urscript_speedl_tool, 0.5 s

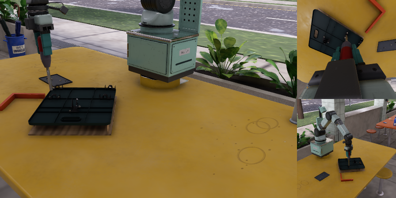R -357 256 1015, 6 100 -4, -68 7 73, 35. Camera 479, 1 39 92, 100 -2 0

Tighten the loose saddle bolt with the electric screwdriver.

speedl(in_tool([0.008, -0.007, 0.017, -0.11, 0.03, 0.04]), a=5)
rq_move(186)
